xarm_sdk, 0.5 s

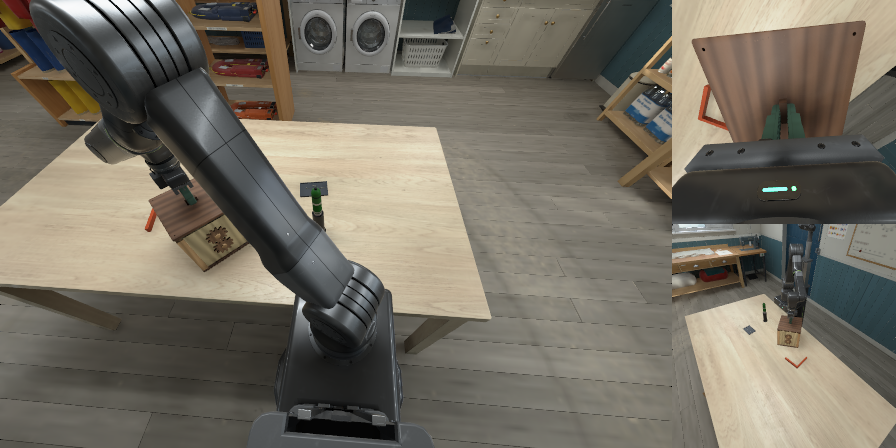R 359 459 209, -1 0 -100, -70 -72 0, 9. Base. Camera -96 8 742, 59 4 -81, 7 -100 0
arm.set_servo_cartesian([359.2, 459.4, 209.2, 179.7, 0.2, -44.3])
arm.set_gripper_position(71)
base.move(0.0, 0.0, 0.0)

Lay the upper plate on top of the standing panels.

arm.set_servo_cartesian([359.7, 459.0, 204.1, 179.8, 0.1, -44.3])
arm.set_gripper_position(3)
base.move(0.0, -0.1, 0.0)
